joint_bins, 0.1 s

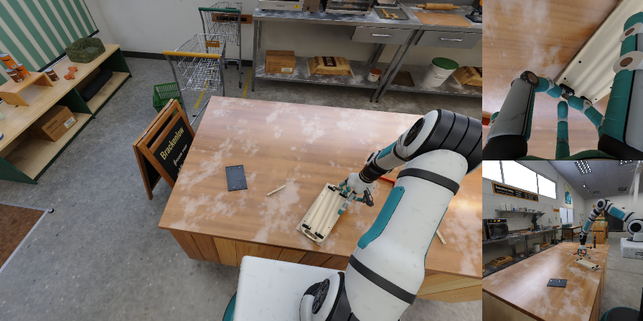R joints 25 50 98 7 32 -74, 560 -218 51, 4 5 -100, 73 68 6, 16, tips 0 -16 132, 113 -37 129, 10 13 132, -9 13 132, -113 -36 129. Torso joints 720. Base. Camera 18 197 900, 61 9 -78, 15 -99 0

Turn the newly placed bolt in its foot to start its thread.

128 128 128 132 128 84 27 128 128 128 128 128 128 128 128 128 128 128 128 128 128 128 128 128 128 128
